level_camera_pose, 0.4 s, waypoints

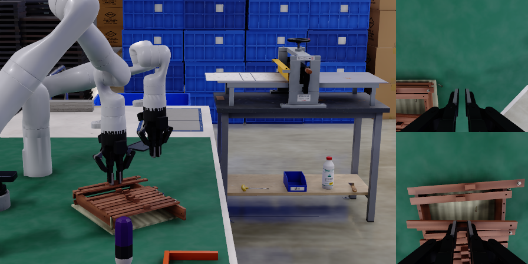R -248 572 1734, 0 100 0, 85 0 53, 17. L -139 544 1926, 0 100 0, 81 0 58, 11. Camera 669, 0 24 97, 100 0 0
R438643683500600500585500553017 L465636732500600500581500558011

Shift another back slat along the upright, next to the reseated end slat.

R434641689500600500581501559012 L465636731
